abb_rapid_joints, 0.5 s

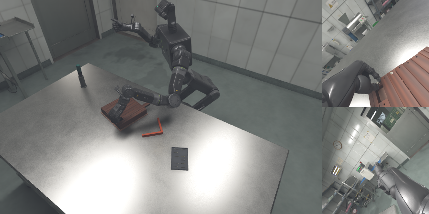R joints 8 47 24 144 11 -65 130, 470 -382 313, 94 34 2, 34 -94 0, 0, tips 54 100 78, 23 46 56, 5 44 53, -12 42 46, -29 43 47. L joints 43 46 -8 90 30 -86 29, 574 472 54, 0 0 -100, -90 -44 0, 0, tips 8 -38 125, 25 -52 126, 7 -45 70, -10 -42 62, -21 -41 56. Torso joints 187. Base. Camera 577 1463 1059, -21 -70 -68, -96 28 1
T_ROB_R: MoveAbsJ [7.6,47.4,23.7,143.8,11.1,-65.0,130.3], vmax, fine, tool0;
T_ROB_R: g_MoveTo 0.0;
T_ROB_R: Set_thumb [53.9,100.4,77.7];
T_ROB_R: Set_index [23.1,46.3,56.3];
T_ROB_R: Set_middle [5.0,44.5,53.1];
T_ROB_R: Set_ring [-12.5,41.8,46.2];
T_ROB_R: Set_little [-29.0,42.8,47.2];
T_ROB_L: MoveAbsJ [43.1,45.6,-8.3,90.1,30.1,-86.1,28.8], vmax, fine, tool0;
T_ROB_L: g_MoveTo 0.0;
T_ROB_L: Set_thumb [7.7,-38.3,125.2];
T_ROB_L: Set_index [25.1,-52.2,125.9];
T_ROB_L: Set_middle [6.6,-44.8,69.6];
T_ROB_L: Set_ring [-9.5,-41.9,62.3];
T_ROB_L: Set_little [-21.2,-40.8,55.9];
Set_torso [187.3];
Set_base [0.0,0.0,0.0];

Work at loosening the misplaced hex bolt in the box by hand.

T_ROB_R: Set_index [23.5,47.9,55.3];
T_ROB_R: Set_middle [5.0,46.1,53.1];
T_ROB_R: Set_ring [-12.6,43.0,45.3];
T_ROB_R: Set_little [-29.0,43.1,47.0];
T_ROB_L: MoveAbsJ [43.2,45.6,-8.4,90.2,30.1,-86.1,28.8], vmax, fine, tool0;
T_ROB_L: Set_thumb [18.6,-46.0,123.2];
T_ROB_L: Set_index [20.2,-44.0,122.8];
T_ROB_L: Set_middle [6.7,-44.8,68.8];
T_ROB_L: Set_ring [-9.6,-42.0,61.8];
T_ROB_L: Set_little [-21.0,-40.8,55.5];
Set_base [-0.1,-0.2,-0.1];
